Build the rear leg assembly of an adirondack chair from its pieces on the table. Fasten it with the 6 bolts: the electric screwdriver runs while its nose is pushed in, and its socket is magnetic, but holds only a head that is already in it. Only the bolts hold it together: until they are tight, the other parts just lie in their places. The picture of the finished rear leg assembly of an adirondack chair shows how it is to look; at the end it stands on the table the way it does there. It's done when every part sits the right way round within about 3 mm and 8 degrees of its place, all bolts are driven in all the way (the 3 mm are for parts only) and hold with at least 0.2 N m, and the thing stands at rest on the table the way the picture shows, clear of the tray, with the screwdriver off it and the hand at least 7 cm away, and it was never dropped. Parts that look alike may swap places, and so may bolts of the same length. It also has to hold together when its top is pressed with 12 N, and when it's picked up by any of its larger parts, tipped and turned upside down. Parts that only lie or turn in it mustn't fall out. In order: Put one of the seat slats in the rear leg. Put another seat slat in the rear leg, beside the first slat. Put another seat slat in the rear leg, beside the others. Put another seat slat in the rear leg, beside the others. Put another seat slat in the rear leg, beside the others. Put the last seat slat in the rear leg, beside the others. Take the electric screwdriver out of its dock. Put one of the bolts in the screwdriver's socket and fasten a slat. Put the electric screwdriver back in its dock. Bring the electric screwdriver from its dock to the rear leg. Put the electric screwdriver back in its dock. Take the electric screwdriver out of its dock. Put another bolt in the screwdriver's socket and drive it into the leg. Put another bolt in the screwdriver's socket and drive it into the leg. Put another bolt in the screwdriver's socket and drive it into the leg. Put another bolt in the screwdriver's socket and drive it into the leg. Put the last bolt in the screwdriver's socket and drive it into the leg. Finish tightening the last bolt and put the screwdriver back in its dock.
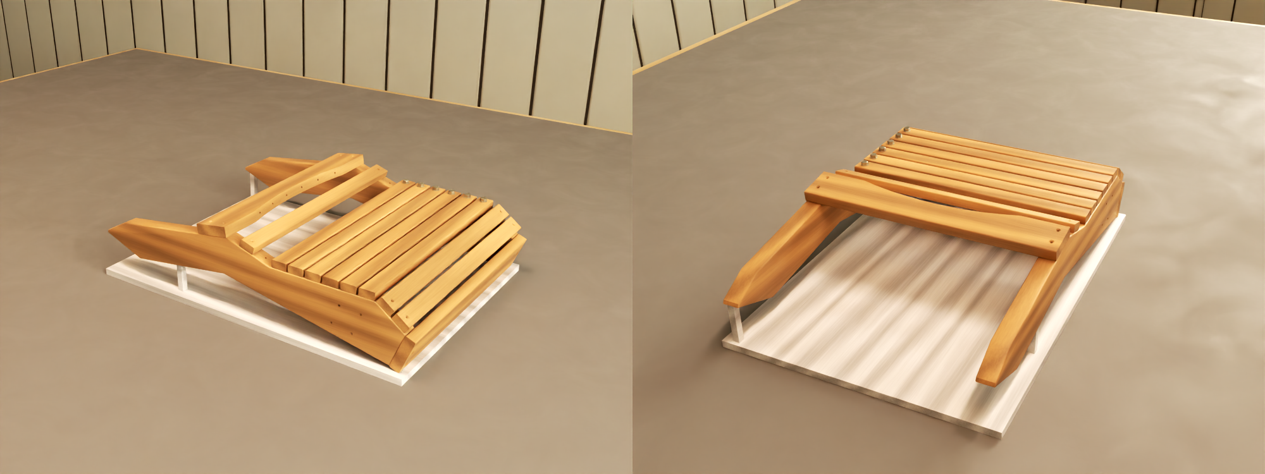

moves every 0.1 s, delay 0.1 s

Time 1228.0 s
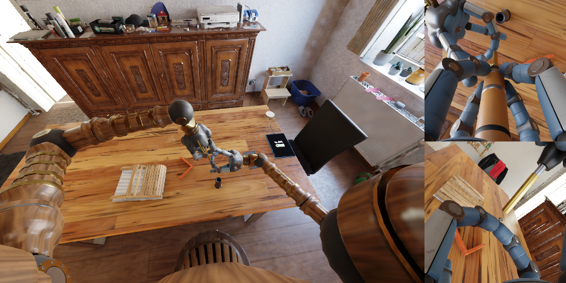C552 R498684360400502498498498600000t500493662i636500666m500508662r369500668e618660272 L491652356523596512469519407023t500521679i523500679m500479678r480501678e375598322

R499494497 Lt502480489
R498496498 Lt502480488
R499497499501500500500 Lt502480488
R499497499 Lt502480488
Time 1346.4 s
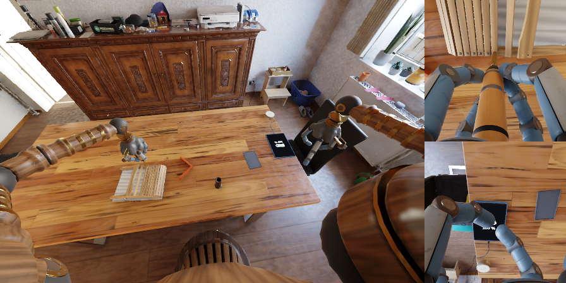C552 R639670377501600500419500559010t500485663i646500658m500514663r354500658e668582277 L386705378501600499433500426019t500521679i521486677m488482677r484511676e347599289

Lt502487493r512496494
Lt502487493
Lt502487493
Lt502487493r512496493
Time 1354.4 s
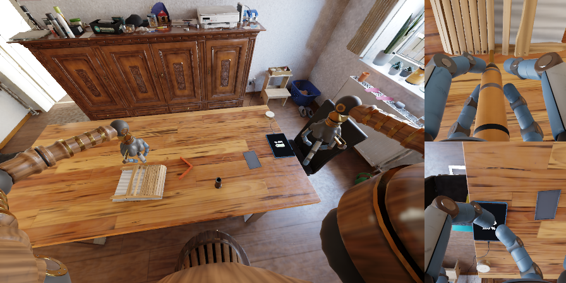C552 R639670377501600500419500559010t500485663i646500658m500514663r354500658e668582277 L386705378497600503433500426042t500531679i531499679m499469679r470501679e346598287

L502502498499500498500
L502502498499500498500
L502501498
hold
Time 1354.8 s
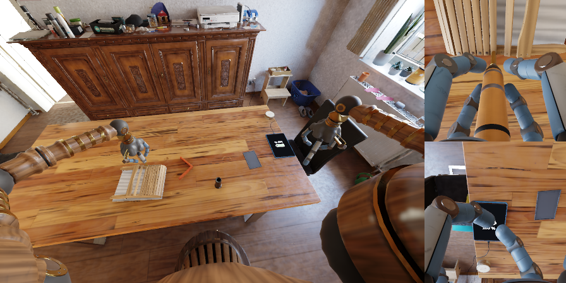C552 R639670377501600500419500559010t500485663i646500658m500514663r354500658e668582277 L387705378500600501433501426042t500531679i531500679m500469679r470501679e346599288

hold
Lt500496500i495500500m500504500r504499500
Lt500495500i494500500m500505500r505499500
Lt500494500i494500500m500505500r505500500
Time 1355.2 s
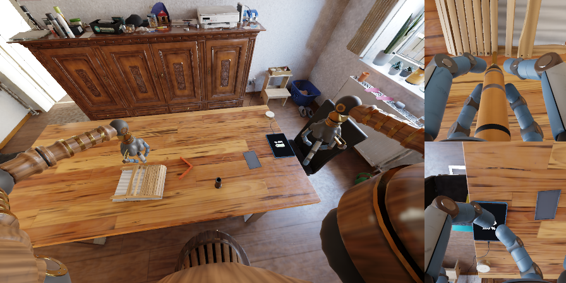C552 R639670377501600500419500559010t500485663i646500658m500514663r354500658e668582277 L387705378500600501433501426040t500530679i530500679m500470679r470500679e346599288

Lt500494500i494500500m500506500r506500500
Lt500494500i498500500m500506500r505500500
Lt500494500i499500499m500506500r506500500
Lt500500499m500501499r506500500
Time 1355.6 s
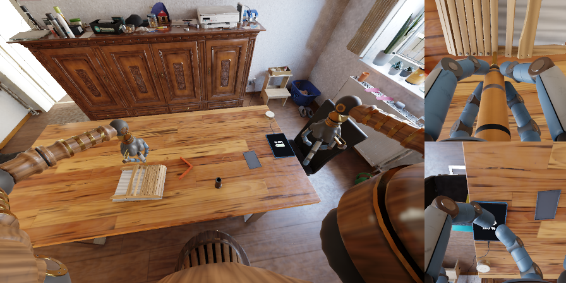C552 R639670377501600500419500559010t500485663i646500658m500514663r354500658e668582277 L387705378500600501433501426028t500523680i525500680m500476680r477500679e346599288

Lt500493496i488500495m500511494r509500495
Lt500484491i476500488m500523487r520500488
Lt500477487i466500480m500532480r529500480
Lt500477486i466500479m500533479r530500479
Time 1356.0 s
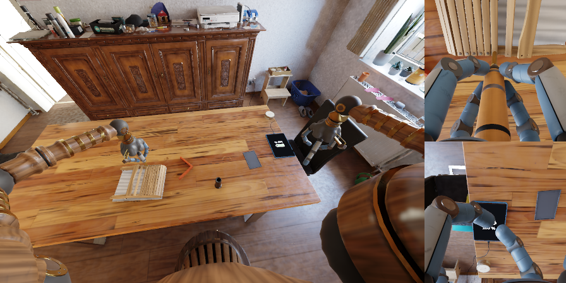C552 R639670377501600500419500559010t500485663i646500658m500514663r354500658e668582277 L387705378500600501433501426024t500521679i524500679m500477679r480500679e346599288

hold
Lr530499480
Lt500478487
Li467501480m502532479
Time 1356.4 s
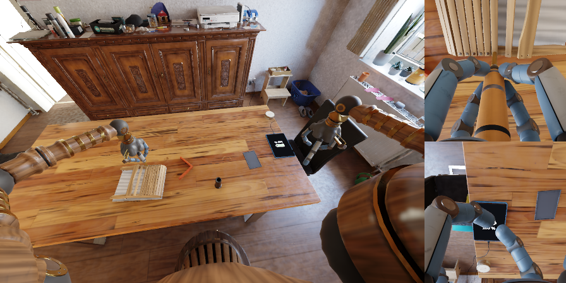C552 R639670377501600500419500559010t500485663i646500658m500514663r354500658e668582277 L387705378500600501433501426024t500521679i523499679m499478679r480501679e346599288

hold
hold
hold
hold
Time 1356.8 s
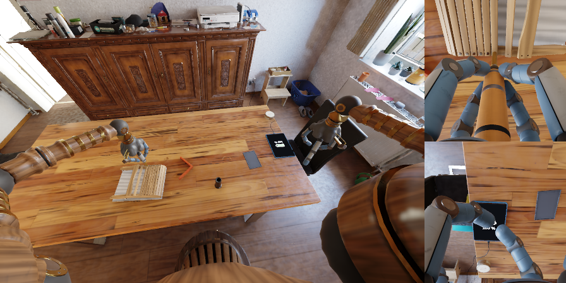C552 R639670377501600500419500559010t500485663i646500658m500514663r354500658e668582277 L387705378500600501433501426024t500521679i523500679m500478679r480500679e346599288

hold
hold
hold
hold
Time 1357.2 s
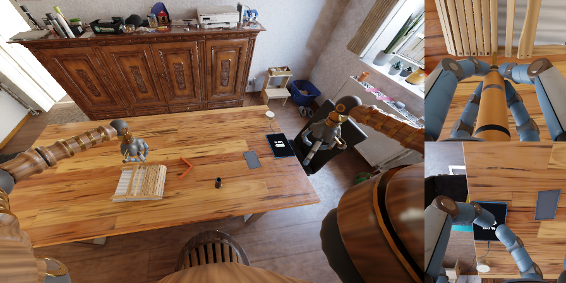C552 R639670377501600500419500559010t500485663i646500658m500514663r354500658e668582277 L387705378500600501433501426024t500521679i523500679m500478679r480500679e346599288

hold
hold
hold
Lr530499480
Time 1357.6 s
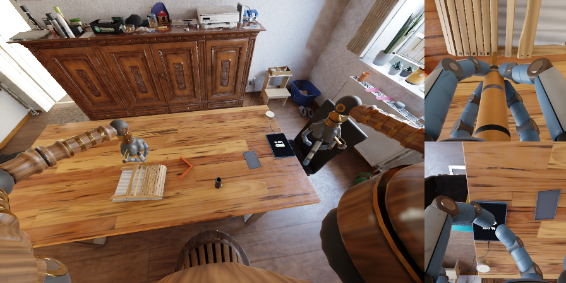C552 R639670377501600500419500559010t500485663i646500658m500514663r354500658e668582277 L387705378500600501433501426024t500521679i523500679m500478679r480500679e346599288

hold
hold
hold
L499501499500500499500
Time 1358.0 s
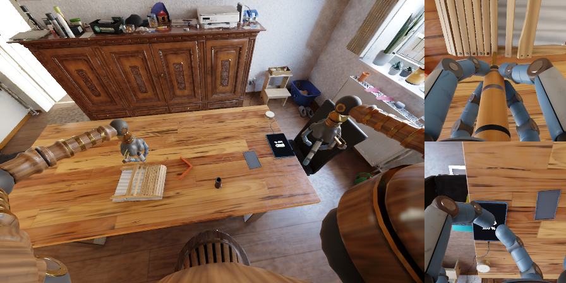C552 R639670377501600500419500559010t500485663i646500658m500514663r354500658e668582277 L387705378500600501433501426024t500521679i523500679m500478679r480500679e346599288

L498500499500500498500r530498480
L496499498501500496500m502532480
L492499497502500492500
L487499497502500488500
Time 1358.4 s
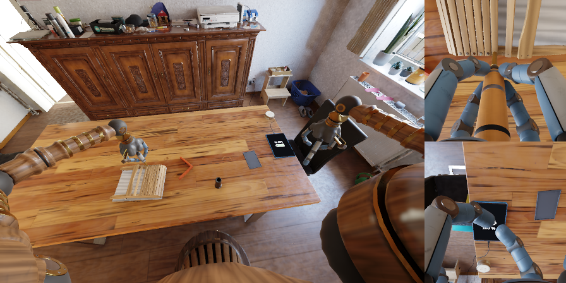C552 R639670377501600500419500559010t500485663i646500658m500514663r354500658e668582277 L386705378503600501433503426024t500521679i523500679m500478679r480500679e345600286

L484499497502500485500e494512480
L482500497502500483500
L481501497503500483500
L482501497503500483500m503532479
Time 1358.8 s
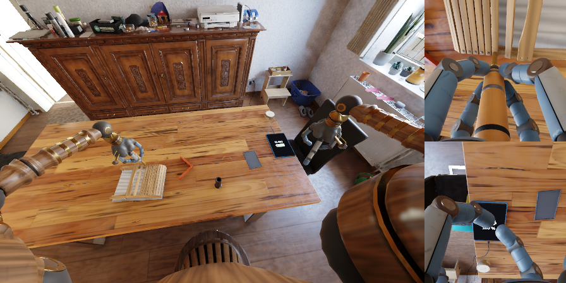C552 R640669377501600500419500559010t500485663i646500658m500514663r354500658e668581277 L381705377524597504435519426024t500521679i523500679m500478679r480500679e343605277

L484500496503500485500i467501479
L488498496502500488500
L493493497501500493500e501503498
L499488499501500497500m501532479
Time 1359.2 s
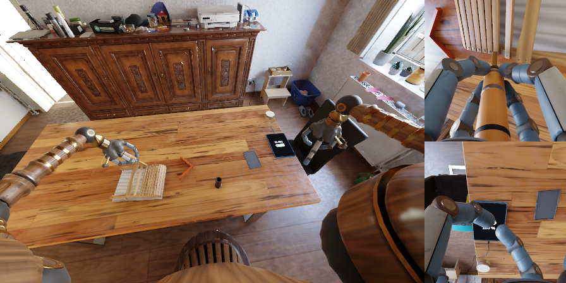C552 R640669377501600501419500559010t500485663i646500658m500514663r354500658e668581277 L375705376544589507441535427024t500521679i524500679m501478679r480499678e344613270

L510483497501501501500r529500480
L521479493501502503500
L532475491501503503500t501478487i467500479e494486498
L540474491501504504500t501478487
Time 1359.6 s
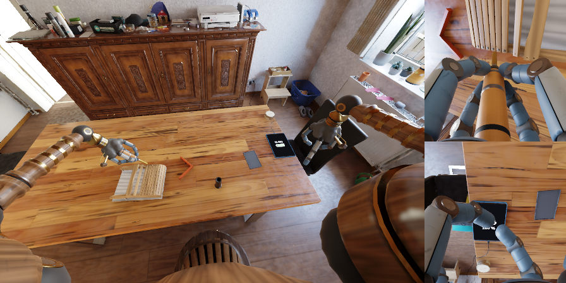C552 R640669377501600500419500559010t500485663i646500658m500514663r354500658e668581277 L379699375545589508440537429024t500521679i524500679m501478679r480500678e342610267

L545479491501505505500t501478487
L547486491500505505500t501478487e500490512
L550491490500505504500t501478487i467499479
L553494490501506505500t501478487e505494520
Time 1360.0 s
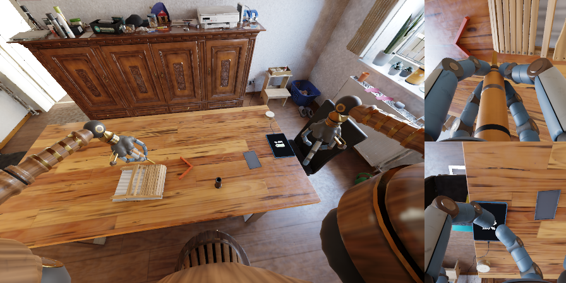C552 R639670377501600500419500559010t500485663i646500658m500514663r354500658e668582277 L400691371538592506432532434024t500521679i524500679m501478679r480500678e340604271

L554496489501506505500t501478487
L554495489501505505500t501478487e510496528
L554495489500505505500t501478487
L554495490500506505500t501478487e517497536
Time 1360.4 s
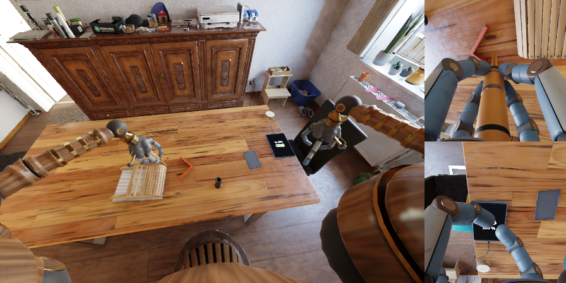C552 R639670377501600500419500559010t500485663i646500658m500514663r354500658e668582277 L421689367531595505425527440024t500521679i524500679m500478679r480500678e343602278

L554496490501506505500t501478487
L554497489501506505500t501478487e523499539
L554498487500506504500t501478487
L554498488500506505500t501478487
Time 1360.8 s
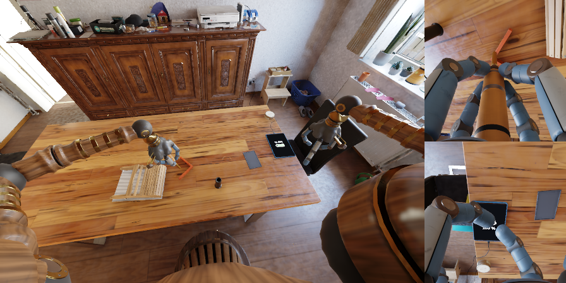C552 R639670377501600500419500559010t500485663i646500658m500514663r354500658e668582277 L445688363523597503418521447024t500521679i524500679m500478679r480500678e351601294

L553498488500506505500t501478487e537500543
L552497489500506505500t501478487
L552497490500506505500t501478487
L552497490500506505500t501478487e548500539
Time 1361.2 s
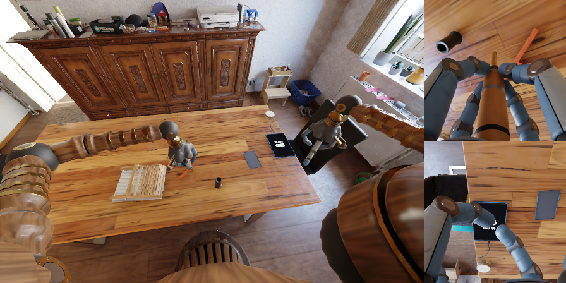C552 R639670377501600500419500559010t500485663i646500658m500514663r354500658e668581277 L469688359515599501412514454024t500521679i524500679m500478679r480500678e366602312

L549498490500505504500t501478487
L546500490500505504500t501478487
L540502490500505504500t501478487e545501526
L535503492500504503500t501478487
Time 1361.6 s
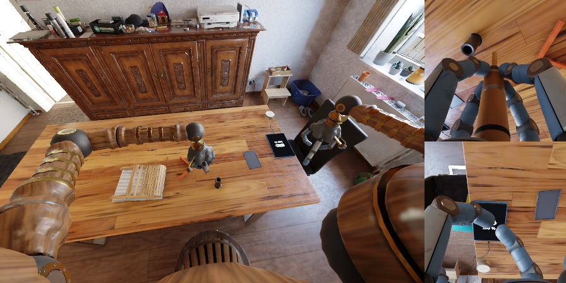C552 R639670376501600500419500559010t500485663i646500658m500514663r354500658e667581277 L491688355507600499408507462024t500521679i523500679m500478679r480500678e386603327

L532503493499503503500t501478487
L530503493499503502500t501478487
L524502494500503502500t501478487e531500510
L516501496t501478487
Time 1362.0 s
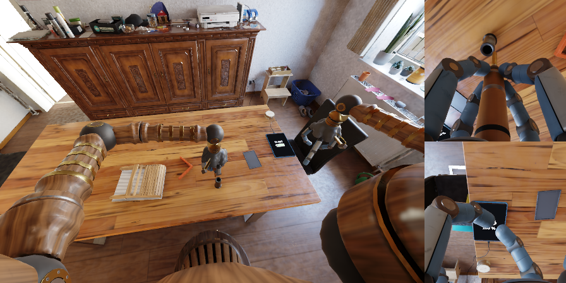C552 R639669376501600500419500559010t500485663i646500658m500514663r354500658e667581277 L506690352502600498406501467024t500521679i523500679m501478679r480500678e403603335

L508500498501501500500t501478487
Lt501478487i467499479
Lt501478487r529500480
Lt501479487
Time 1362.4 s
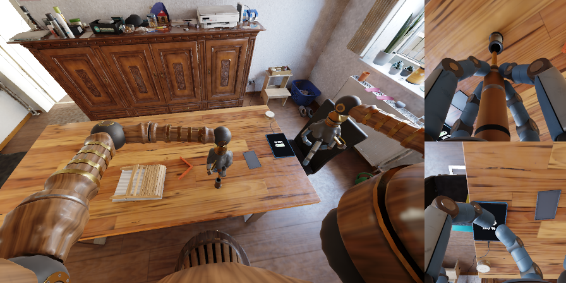C552 R639670376501600500419500559010t500485663i646500658m500514663r354500658e667582277 L510691351500600498405500469024t500521679i523500679m501477679r480500678e408604337

Lt501479487
Lt501478487
Lt501478487
Lt502479487
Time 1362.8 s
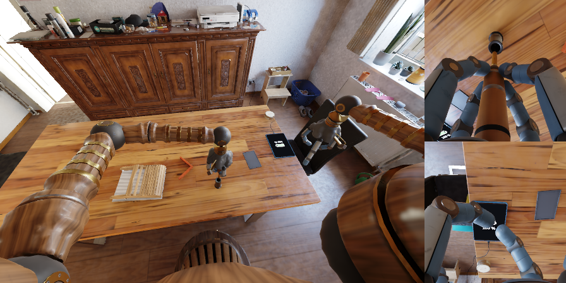C552 R639670376501600500419500559010t500485663i646500658m500514663r354500658e667582277 L510691351501600498405500469023t500521679i523500679m500478679r480500678e408604337

Lt502479487
Lt502479487
Lt502479487
Lt502479487
Lt502479487
Lt502479487m501533479
Lt502479487
Lt502479487
Lt502479487i466499478
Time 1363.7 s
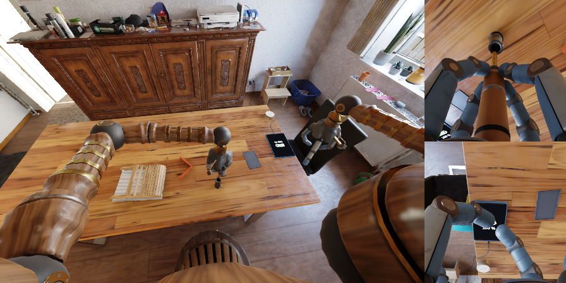C552 R639670376501600500419500559010t500485663i646500658m500514663r354500658e667582277 L510691351501600498405500469023t500521679i523500679m500478679r480500678e408604337

Lt502479487
Lt502479487
Lt502479488r529499481
L499501498t502479488
L498504499t502479488
L498508499t502479487m502533479
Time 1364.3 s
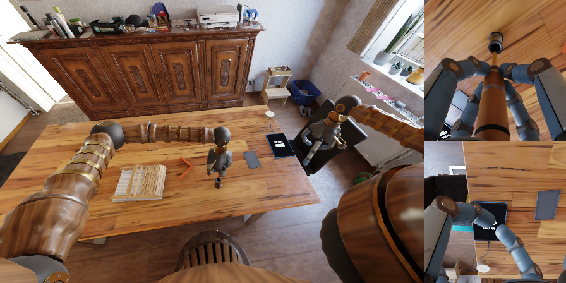C552 R639670376501600500419500559010t500485663i646500658m500514663r354500658e667582277 L510692351501600498405500469023t500521679i523499679m500478679r480500678e408604337

L498512499t502479487
L498516499t502479487
L498518500t502479488e505507499
L498519499t502479488
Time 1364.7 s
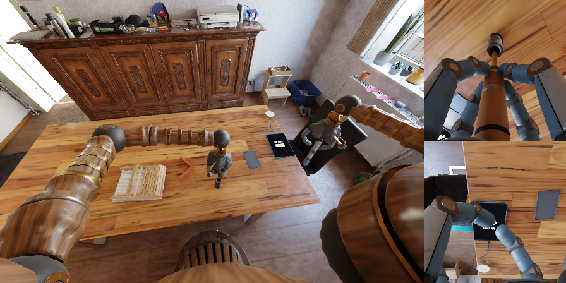C552 R639670376501600500419500559010t500485663i646500658m500514663r354500658e667582277 L510697351501600498405500469023t500521679i523499679m500478679r480500678e408607335

L498519499t502479488r529498481
L499520498t502479487i466500478
L500520498t502479488
L499519498t502479488i467500479e507508498
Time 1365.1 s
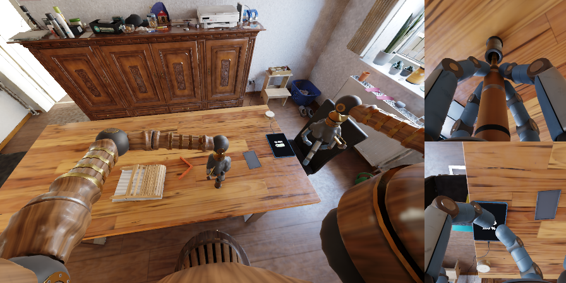C552 R639670376501600500419500559010t500485663i646500658m500514663r354500658e667581277 L510708351501600498405500469023t500521679i523500679m500478679r480500678e410613333

L499517498t502479488
L500513499t502479487
L500508498t502479487
Lt502479487r528499481
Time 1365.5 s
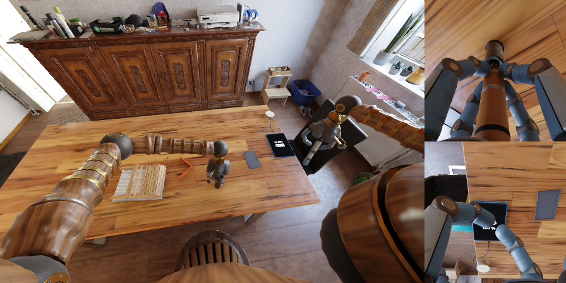C552 R639670376501600500419500559010t500485663i646500658m500514663r354500658e667581277 L510716351501600498405500469024t500521679i523500679m501478679r480500678e411615332

Lt502479488i467499479
Lt502479488
Lt502479488
Lt502479488
L499499499t502479488
L499501499t502479488
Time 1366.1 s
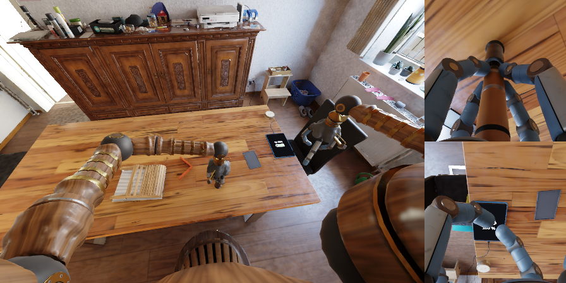C552 R639670376501600500419500559010t500485663i646500658m500514663r354500658e667581277 L510716351501600498405500469023t500521679i523500679m501478679r480500678e411616332

L499502499t502479488
L500502499t502479488
L500503499t502479488
L499503498t502479488
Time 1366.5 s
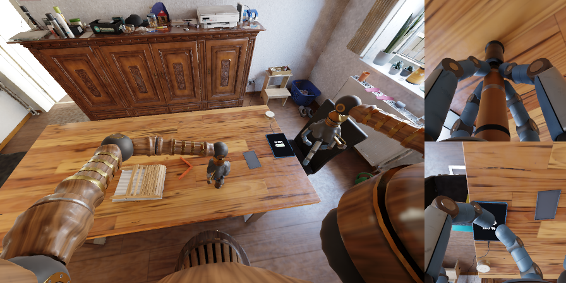C552 R639670376501600500419500559010t500485663i646500658m500514663r354500658e667581277 L510718351501600498405500469023t500521679i523500679m501478679r480500678e412617332

L499502498t502479488
L499502499t502479488
L499503499t502479488
L498503500t502479488r528500482
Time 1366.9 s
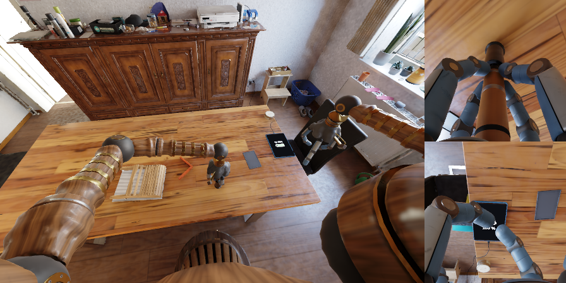C552 R639670376501600500419500559010t500485663i646500658m500514663r354500658e667582277 L510719351501600498405500469023t500521679i524500679m501478679r480500678e412617332

L499502500t502479488i467498479
L499499499t502479488
L499498500t502479488
Lt502479488m501533479
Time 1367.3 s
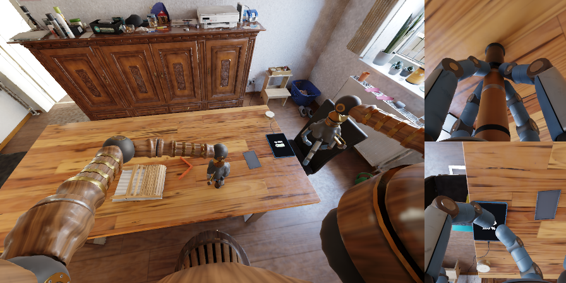C552 R639670377501600500419500559010t500485663i646500658m500514663r354500658e667582277 L510720351501600498405500469023t500521679i524500679m500478679r480500678e412618332

Lt502479488
Lt502479488
Lt502479488
Lt502479488
L499499500t502483490i472499484m501527484r523499486
Lt501493497i489500495m500511495r509500496
Lt500501500i501500500m500499500r499500500
L499499501t500501500m500499500
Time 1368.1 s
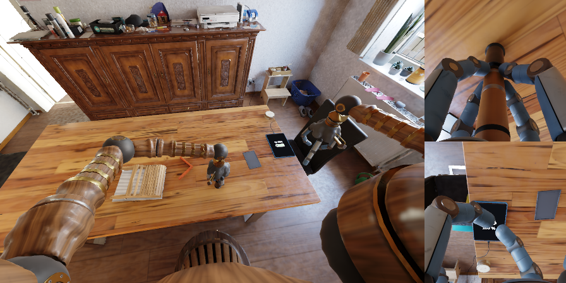C552 R639670377501600500419500559010t500485663i646500658m500514663r354500658e667582277 L510720351501600498405500469024t500521679i524500680m500477679r480500679e412618332

Lt500501499i501500499m500499499r499500499
Lt500501499i501500499m500498499r498500499
Lt500505499i503499499m500495499r494500500
Lt500511500i509499499m500490500r489500501
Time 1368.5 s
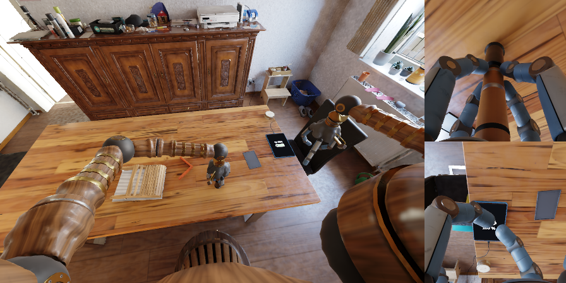C552 R639670377501600500419500559010t500485663i646500658m500514663r354500658e667582277 L510720351501600498405500469029t500524679i528500680m500475679r478501678e412618332

Lt500515500i515500498m500486500r484500500
Lt500516500i517500499m500484500r482500500
Li510500500
Li504500501
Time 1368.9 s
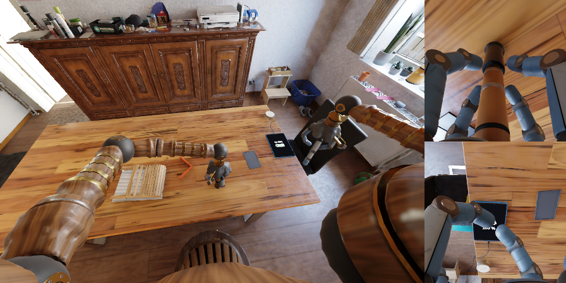C552 R639670377501600500419500559010t500485663i646500658m500514663r354500658e667582277 L510720351501600498405500469058t500539679i541500678m500462678r463501678e412618332

hold
hold
L499499498
L499494498
L499487499
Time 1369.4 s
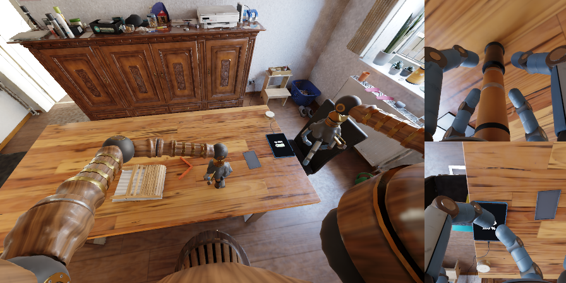C552 R639670377501600500419500559010t500485663i646500658m500514663r354500658e667582277 L509720351501600498405500469070t500545679i545500679m500455679r455501678e412618332

L500476499
L501467499
L499461500e498480509
L498459499500500501500
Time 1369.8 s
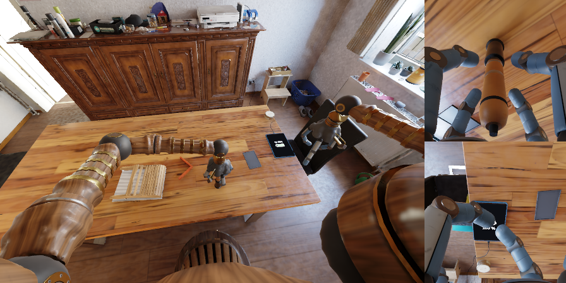C552 R639670376501600500419500559010t500485663i646500658m500514663r354500658e667582277 L510710351501600499405501469070t500545679i545500679m500455679r455501678e410614333

L499458500
L498459500t500503500i503500500m500497500r497499500
L492463499499499500500t500508500i508500500m500492500r491499500e492481505
L484469497499498500500t500513500i513500500m500487500r486500500
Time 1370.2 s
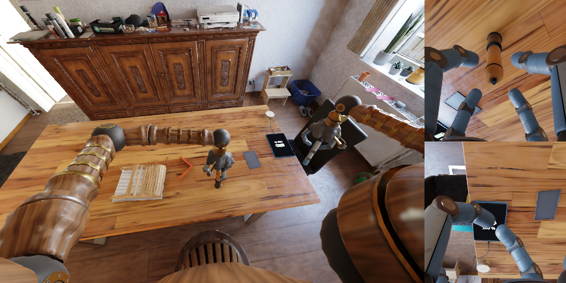C552 R639670376501600500419500559010t500485663i646500658m500514663r354500658e667581277 L509692352500600499405500469071t500545679i545500679m500455679r455500678e407605336

L471480495500496500500t500516500i516500500m500484500r483500500
L459490494500495500500t500517500i518500500m500482500r483500500
L451497493500494500500t500517500i518500500m500482500r482500500e458496482
L447500492500493500500t500517500i519500500m500481500r482500500
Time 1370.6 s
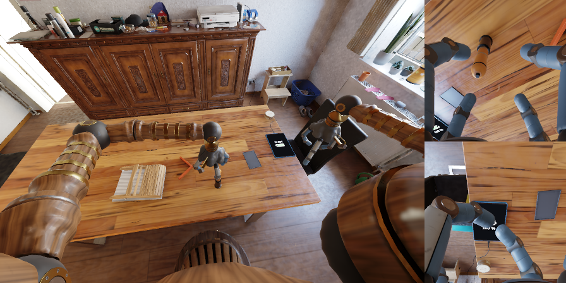C552 R639670376501600500419500559010t500485663i646500658m500514663r354500658e667581277 L495682350501600499407501463112t500566679i565500679m500435679r434500679e389599331

L446501492499493501500t500517500i518500500m500482500r482500500
L447500492499493501500t500518500i518500500m500482500r482500500e457495473
L447499492500493500500t500518500i518500500m500482500r482500500
L447499492500493500500t500514501i518500500m500482500r482500500
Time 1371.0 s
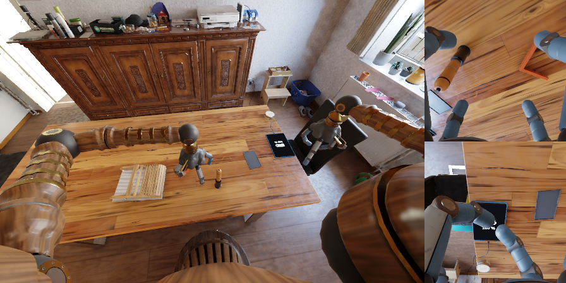C552 R639670377501600500419500559010t500485663i646500658m500514663r354500658e668582277 L475683347501600499411500454152t500586679i585500679m500415679r415500679e374599321

L446500492499493501500t500517500i518500500m500482500r482500500e462491467
L446499492499493501500t500510500i512500499
L449502492500493501500t500508499
L452506492500493501500
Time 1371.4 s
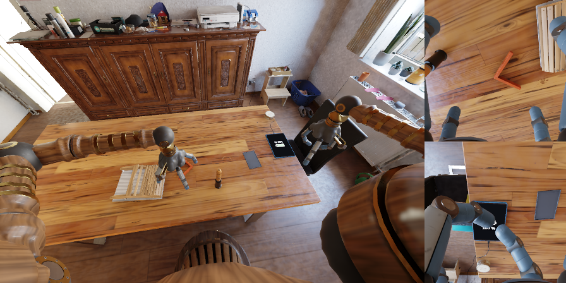C552 R639670377501600501419500559010t500485663i646500658m500514663r354500658e668582277 L449683343501600499418501443195t500608679i609500679m500391679r391500679e352595300

L454511492500494501500t500501500e476496466
L456516493500495500500
L458518493500494500500
L458519493500494500500
